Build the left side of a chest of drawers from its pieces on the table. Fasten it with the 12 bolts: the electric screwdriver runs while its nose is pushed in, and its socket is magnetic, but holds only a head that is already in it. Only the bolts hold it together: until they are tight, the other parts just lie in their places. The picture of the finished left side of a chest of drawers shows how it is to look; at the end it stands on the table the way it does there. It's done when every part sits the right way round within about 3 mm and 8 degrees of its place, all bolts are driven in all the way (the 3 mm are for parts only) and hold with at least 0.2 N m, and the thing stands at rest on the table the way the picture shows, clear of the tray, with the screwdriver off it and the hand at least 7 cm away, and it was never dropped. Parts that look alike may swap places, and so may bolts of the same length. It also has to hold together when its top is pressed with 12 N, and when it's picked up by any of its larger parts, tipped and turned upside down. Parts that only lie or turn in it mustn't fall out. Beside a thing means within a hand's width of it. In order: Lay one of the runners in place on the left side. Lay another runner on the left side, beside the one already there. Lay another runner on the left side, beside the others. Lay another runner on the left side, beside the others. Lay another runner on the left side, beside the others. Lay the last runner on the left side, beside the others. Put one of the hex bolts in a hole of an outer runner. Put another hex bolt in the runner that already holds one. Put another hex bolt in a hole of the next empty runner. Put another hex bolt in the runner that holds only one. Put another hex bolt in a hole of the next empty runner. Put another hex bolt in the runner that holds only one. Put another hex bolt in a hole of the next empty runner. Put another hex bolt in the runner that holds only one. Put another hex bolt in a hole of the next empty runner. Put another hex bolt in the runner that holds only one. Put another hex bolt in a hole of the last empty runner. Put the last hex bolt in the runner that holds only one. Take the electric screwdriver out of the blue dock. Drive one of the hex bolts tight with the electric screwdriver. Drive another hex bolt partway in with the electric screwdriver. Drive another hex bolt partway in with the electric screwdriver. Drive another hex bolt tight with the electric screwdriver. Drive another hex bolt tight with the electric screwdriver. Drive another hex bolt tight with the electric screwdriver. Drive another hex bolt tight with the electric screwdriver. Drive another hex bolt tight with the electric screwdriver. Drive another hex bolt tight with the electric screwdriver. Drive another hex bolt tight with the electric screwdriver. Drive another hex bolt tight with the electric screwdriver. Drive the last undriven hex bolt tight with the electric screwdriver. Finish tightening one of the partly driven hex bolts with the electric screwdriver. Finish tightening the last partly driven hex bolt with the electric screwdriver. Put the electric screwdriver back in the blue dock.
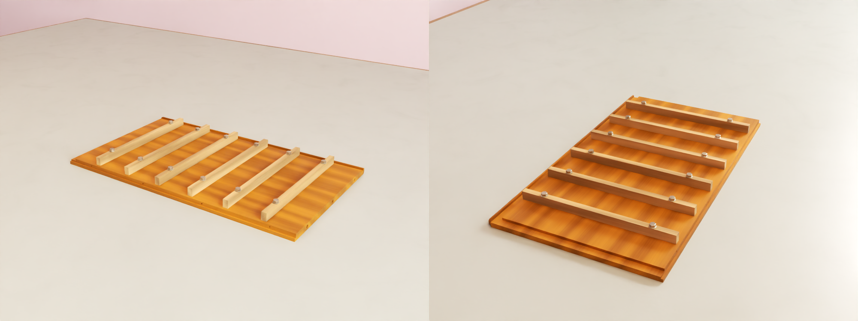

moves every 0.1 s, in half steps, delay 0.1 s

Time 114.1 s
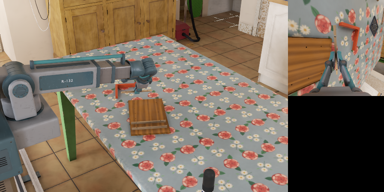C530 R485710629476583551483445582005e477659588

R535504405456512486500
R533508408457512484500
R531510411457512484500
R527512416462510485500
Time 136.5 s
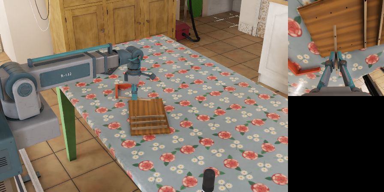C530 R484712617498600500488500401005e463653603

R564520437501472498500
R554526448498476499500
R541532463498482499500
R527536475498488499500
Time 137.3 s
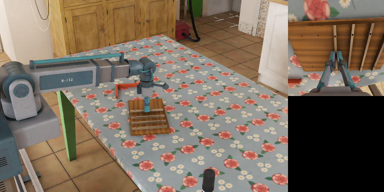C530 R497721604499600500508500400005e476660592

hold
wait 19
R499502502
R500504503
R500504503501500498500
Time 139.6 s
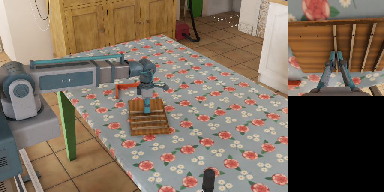C530 R497723604499600500508500400005e476661592

hold
hold
hold
hold
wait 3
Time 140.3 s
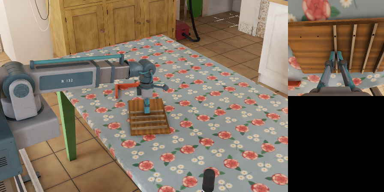C530 R497723604499600500508500400005e476662592

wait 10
R500500500500500500514
hold
hold
hold
hold
hold
hold
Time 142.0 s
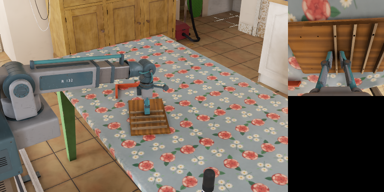C530 R497723604499600500508500400020e476662592

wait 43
R500498500
R500488500
R502474501
R507458490500504500500
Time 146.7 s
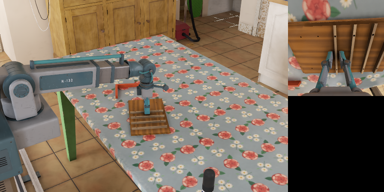C530 R497722604499600500508500400020e476661592

R516448477500510500500
R533450453500520500500
R551456428500530500500
R563470410500538500500
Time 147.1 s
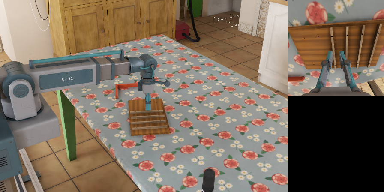C530 R499715601499600500503500400020e478655589

R569480399500544500500
R572490394499548502500
R575494394499548502500
R575496394498548499500
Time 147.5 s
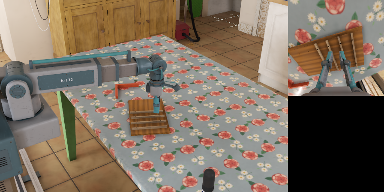C530 R510711585499600501479501402020e487652576

R574498395498548499500
R574498395498548499500
R576498395500548500500
R578498393500548500500
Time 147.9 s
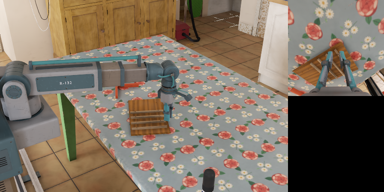C530 R523710568499600501453501412020e499651562

R576500392498548499500
R574502391497548500500
R576502389497548500500
R574502391500548500500
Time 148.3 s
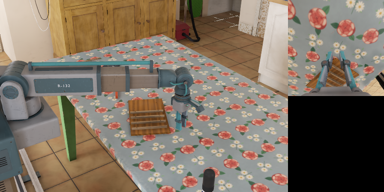C530 R535710550500600501430501428020e511651547

R573500390500548500500
R572498391498548499500
R572498391497548500500
R574498391498546499500
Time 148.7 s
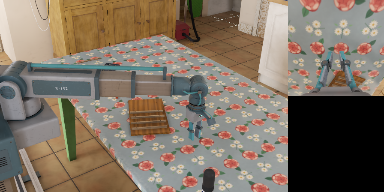C530 R548710531500600502413500450020e523651531

R577500390500546500500
R579498392500548500500
R579498392500548500500
R578498393498548499500
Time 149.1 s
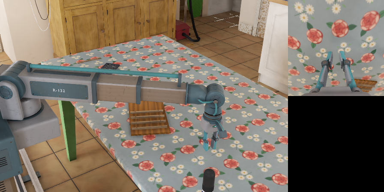C530 R560710513500600502403500475020e536651516

R576498395497548500500
R576500395497548500500
R575502394500548500500
R573502393500548500500
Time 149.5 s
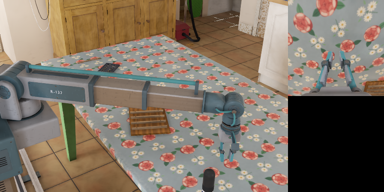C530 R573709496500600501400500503020e549651500

R575500394500548500500
R575500394498548499500
R576500392498548499500
R574500391498548499500
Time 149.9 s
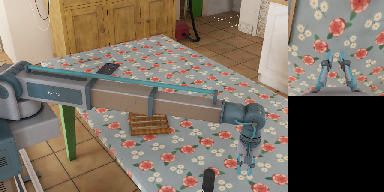C530 R585710478500600501405500530020e562651484

R573500393500546500500
R570500397500544500500
R567500405500542500500
R560500415500538500500
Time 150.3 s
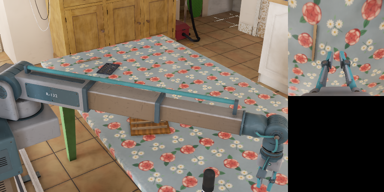C530 R597710460501600501416500555020e574651468

R551500428500532500500
R540500443498526499500
R529500455498520499500
R520500472
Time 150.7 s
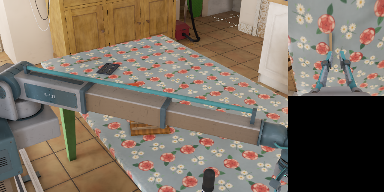C530 R606710447501600501429500570020e583651456

R510500485500506500500
hold
hold
hold
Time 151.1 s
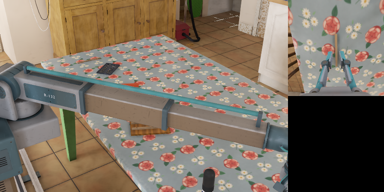C530 R609710443501600501433500574020e586651452

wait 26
R502502504
R509508509
R517518517500502500500
R523532523
R525542527
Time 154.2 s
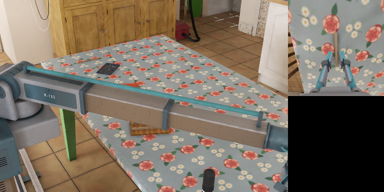C530 R610711445501600501433500574020e587652453

R521550522500502500500
R517552514
R510548507
R505544503
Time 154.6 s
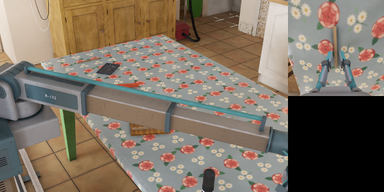C530 R614718448501600501434500575020e590659457

R502534501
R502524501
hold
hold
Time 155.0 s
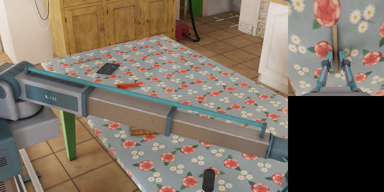C530 R614725449501600501434500575020e591665457

R500502500
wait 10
R500500500500500500487
hold
hold
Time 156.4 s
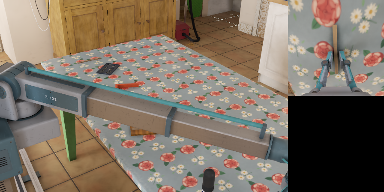C530 R615725449501600501434500575020e591666457

hold
hold
R500500500500500500497
R500500500500500500497
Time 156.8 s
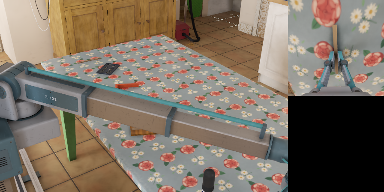C530 R615725449501600501434500575009e591666457

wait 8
R500496500
R500482500
R497466505
R486450520
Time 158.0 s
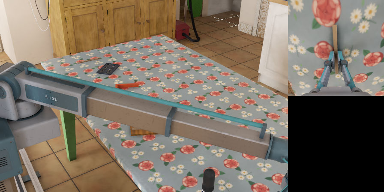C530 R615725449501600501434500575009e591665457

R472446539500502500500
R456450567
R443462587499504502500
R433474602
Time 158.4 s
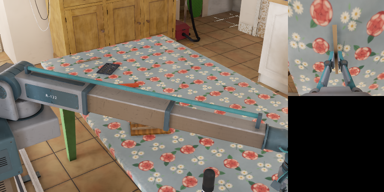C530 R611716454501600501434500576009e587658462

R428484606500504500500
R427490610500504500500
R428494613500504500500
R428496613500504500500
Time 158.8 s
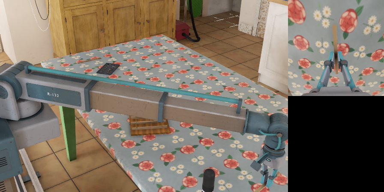C530 R599713472501600500436501577009e576654478

R426496612502504501500
R426496612502504501500
R426496612502504501500
R425498614500504500500
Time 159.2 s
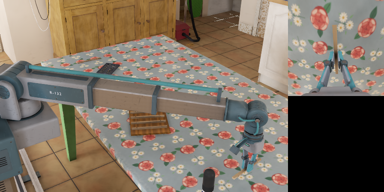C530 R587712490501600500438500578009e563654495

R425498614500504500500
R423498617500504500500
R423498617500504500500
R423500617502504501500
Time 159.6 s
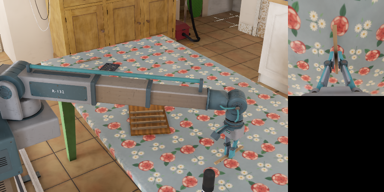C530 R575712509501600500440501580009e550653513

R425500616502504501500
R427500615502504501500
R425500614500504500500
R425500614500504500500
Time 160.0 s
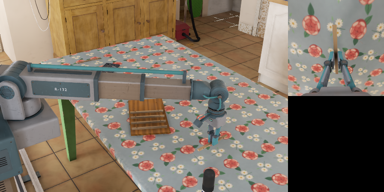C530 R563712529501600500442501581009e538653530

R426498612500504500500
R428496613502504501500
R428494613502504501500
R427492615502504501500
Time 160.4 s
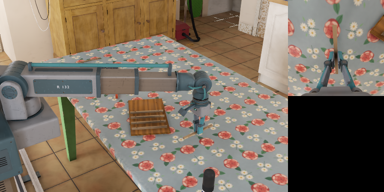C530 R550712548501600500444501583009e525653546

R425492614500504500500
R423494612500504500500
R424496611500504500500
R426498609502504501500
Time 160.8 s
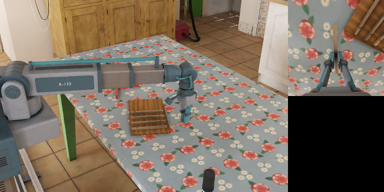C530 R538710567501600500446501584009e513652562

R427498610502504501500
R426498612502504501500
R425498614502504501500
R427498615500504500500
